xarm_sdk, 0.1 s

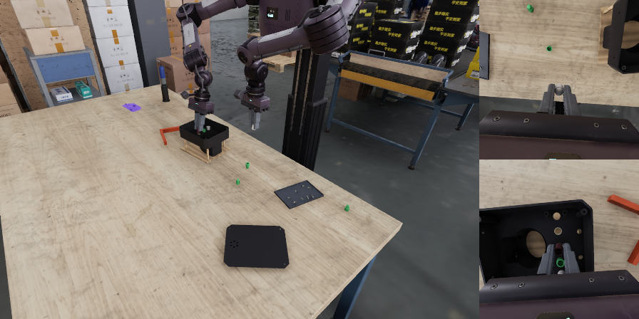R 432 -144 857, 22 4 -98, 19 -98 0, 14. L 315 83 924, 0 1 -100, 0 -100 -1, 15. Base. Camera 958 787 1394, -52 -65 -55, -78 63 1
right.set_servo_cartesian([432.0, -144.3, 857.2, 179.8, -12.8, 10.9])
right.set_gripper_position(112)
left.set_servo_cartesian([314.7, 82.8, 923.7, -179.6, -0.1, 0.1])
left.set_gripper_position(112)
base.move(0.0, 0.0, 0.0)

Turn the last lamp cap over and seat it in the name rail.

right.set_servo_cartesian([432.2, -144.0, 853.5, 179.8, -12.8, 10.9])
right.set_gripper_position(3)
left.set_servo_cartesian([314.9, 82.9, 923.6, -179.6, 0.0, 0.1])
left.set_gripper_position(0)
